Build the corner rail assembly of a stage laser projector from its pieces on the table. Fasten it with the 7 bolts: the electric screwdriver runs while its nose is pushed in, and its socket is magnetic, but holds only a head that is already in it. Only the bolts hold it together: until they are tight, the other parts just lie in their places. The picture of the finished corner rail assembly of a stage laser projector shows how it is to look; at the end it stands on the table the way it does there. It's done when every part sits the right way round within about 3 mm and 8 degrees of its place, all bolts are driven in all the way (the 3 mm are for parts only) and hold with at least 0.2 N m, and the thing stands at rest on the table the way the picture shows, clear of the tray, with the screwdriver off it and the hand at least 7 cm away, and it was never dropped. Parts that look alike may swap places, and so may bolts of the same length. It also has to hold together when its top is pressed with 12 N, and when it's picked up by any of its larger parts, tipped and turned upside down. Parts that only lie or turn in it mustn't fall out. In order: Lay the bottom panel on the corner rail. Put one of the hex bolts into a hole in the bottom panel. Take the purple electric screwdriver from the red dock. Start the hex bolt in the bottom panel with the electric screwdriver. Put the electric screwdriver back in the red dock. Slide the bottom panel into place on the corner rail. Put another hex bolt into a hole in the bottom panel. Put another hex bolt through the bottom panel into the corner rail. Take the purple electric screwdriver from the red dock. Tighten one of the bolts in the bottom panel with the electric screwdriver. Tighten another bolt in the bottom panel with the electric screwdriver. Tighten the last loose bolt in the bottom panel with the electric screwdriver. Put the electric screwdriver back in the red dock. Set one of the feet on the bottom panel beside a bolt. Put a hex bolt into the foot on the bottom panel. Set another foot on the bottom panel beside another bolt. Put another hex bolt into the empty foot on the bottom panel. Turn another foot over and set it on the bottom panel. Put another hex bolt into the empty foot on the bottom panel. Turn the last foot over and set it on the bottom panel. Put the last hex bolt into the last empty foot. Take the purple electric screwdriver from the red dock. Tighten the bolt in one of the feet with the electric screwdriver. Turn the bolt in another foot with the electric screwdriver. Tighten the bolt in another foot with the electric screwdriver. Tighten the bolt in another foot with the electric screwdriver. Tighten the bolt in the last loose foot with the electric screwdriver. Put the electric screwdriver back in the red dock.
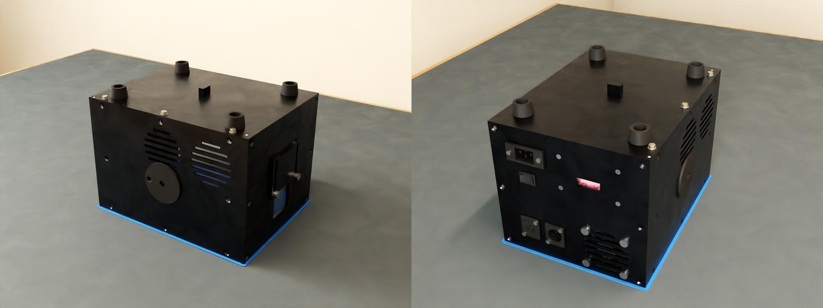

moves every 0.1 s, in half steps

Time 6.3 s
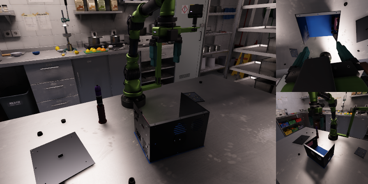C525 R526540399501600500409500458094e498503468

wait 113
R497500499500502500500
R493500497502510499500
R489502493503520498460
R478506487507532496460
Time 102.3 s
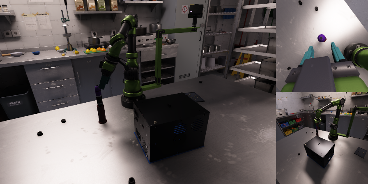C525 R454576435459591503509501600060e492502507

R494512501
R490520503
R483532503
R477544505
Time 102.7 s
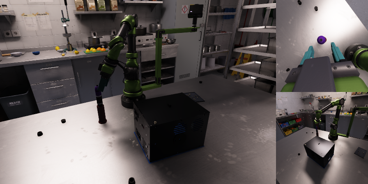C525 R452580436459591503509501600060e492501505

R474552504
R476552503
R479548504
R482540501
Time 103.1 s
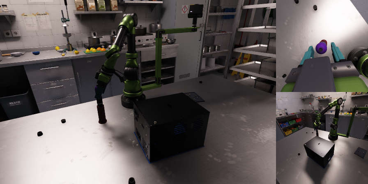C525 R446591436459591503509500600060e490500499

R487528501
R492518502
R496510500
hold
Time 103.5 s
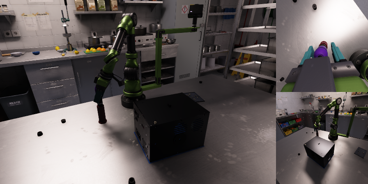C525 R444595437459591503509501600060e490500496

hold
R500500500500500500460
R500500500500500500460
R500500500500500500460
hold
R500500500500500500460
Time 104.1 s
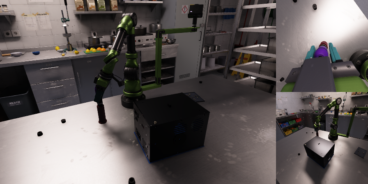C525 R444596436459591503509501600039e490500496

R500500500500500500461
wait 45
R500498500
hold
R500492500
R500486500
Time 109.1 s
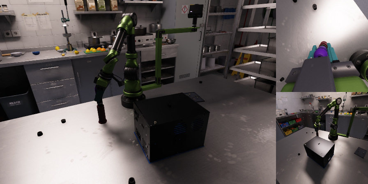C525 R444595437459591503509501600035e490500496

R500474500
R500462500
R500448500
R502438499
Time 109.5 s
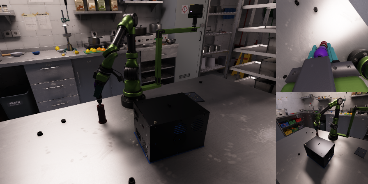C525 R444588437459591503509501600035e491501501

R502428499
R501420495
R503416486501496502500
R506418475501492502500
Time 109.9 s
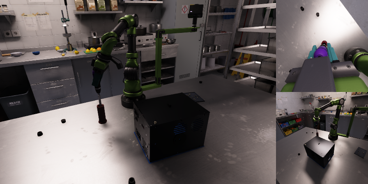C525 R445571435459591503508501600035e492502506

R515428458500488500500
R522438440500484500500
R532450425498480501500
R542458416498476501500
